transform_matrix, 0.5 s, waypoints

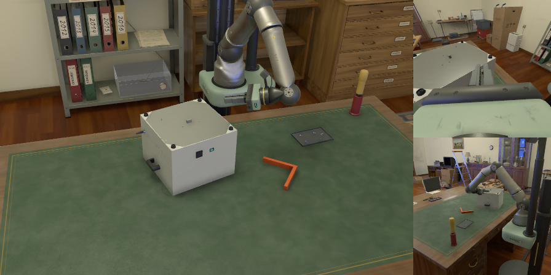R 482 -162 231, -43 -88 -21, -90 43 6, 6. Base. Camera 1849 -665 1065, -78 24 -57, 28 96 2
matrix: -0.039 -0.902 -0.431 0.482 -0.209 0.429 -0.879 -0.162 0.977 0.056 -0.205 0.231; gripper: 0.006
base: 0.000 0.000 0.000

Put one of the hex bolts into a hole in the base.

matrix: -0.038 -0.901 -0.432 0.474 -0.206 0.430 -0.879 -0.182 0.978 0.056 -0.202 0.229; gripper: 0.000
